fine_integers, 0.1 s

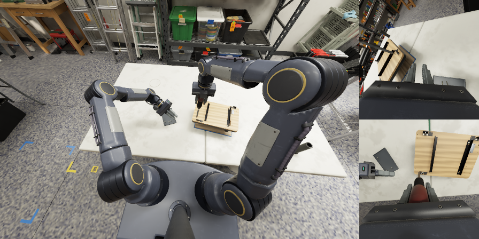R 486 -67 279, 0 1 -100, -1 -100 -1, 35. L 486 82 102, -32 -77 -55, -35 63 -69, 16. Base. Camera 42 7 797, 52 5 -85, 10 -100 0
48633,-6662,27902,-31339,189,-27,3461,48617,8224,10199,2507,-24116,11523,1581,0,0,0

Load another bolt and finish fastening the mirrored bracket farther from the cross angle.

48627,-6644,28024,-31331,183,-21,31,48715,8559,9432,-1326,-25651,10932,1581,1,11,0
